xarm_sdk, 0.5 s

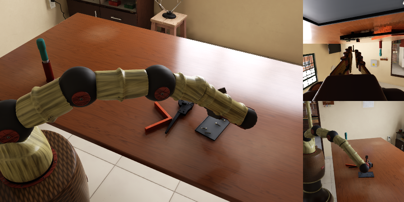R 751 24 73, -10 96 -26, -99 -10 1, 8. Base. Camera 56 -720 901, 41 64 -65, 84 -54 0
arm.set_servo_cartesian([751.1, 24.0, 73.3, 177.9, 74.8, -86.0])
arm.set_gripper_position(54)
base.move(0.0, 0.0, 0.0)

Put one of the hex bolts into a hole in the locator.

arm.set_servo_cartesian([750.4, 31.1, 63.1, 189.6, 79.9, -74.1])
arm.set_gripper_position(37)
